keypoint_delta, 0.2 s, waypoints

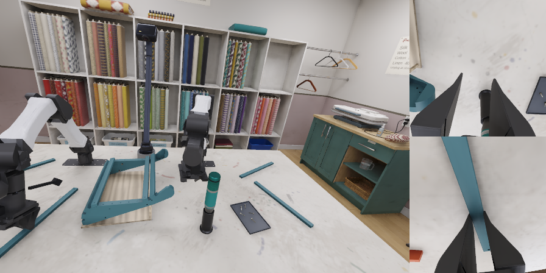R -506 538 437, -2 98 -21, 100 0 -9, 18. L -15 431 609, -1 100 0, 98 1 21, 44. Camera 556, 4 37 93, 99 -11 0

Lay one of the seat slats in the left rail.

R500499501509500499489500501 L478490506484505489484495487
